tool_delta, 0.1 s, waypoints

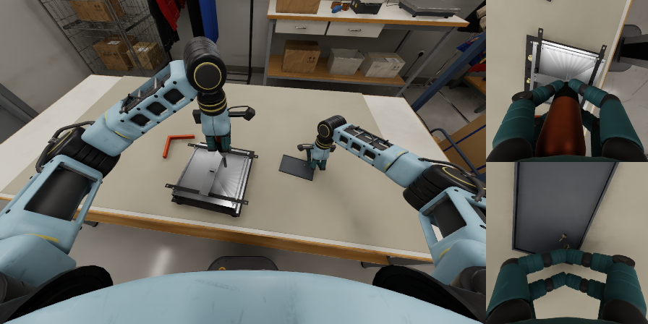R 313 605 410, 6 100 0, 4 0 100, 0, tips 19 -5 109, 19 5 108, -19 4 106, -19 -6 109. L -62 356 306, 2 100 5, 0 5 -100, 5, tips 22 9 128, 19 -11 129, -19 -2 129, -19 8 130. Base. Head 0 55. Camera 620, 0 82 57, 100 0 0

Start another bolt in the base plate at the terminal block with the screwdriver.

R499500488500500500500t500507495i500491493m500491494r500510492 L499499500499500501496t497486492i500527483m500526481r500469479 B500500500 E497500
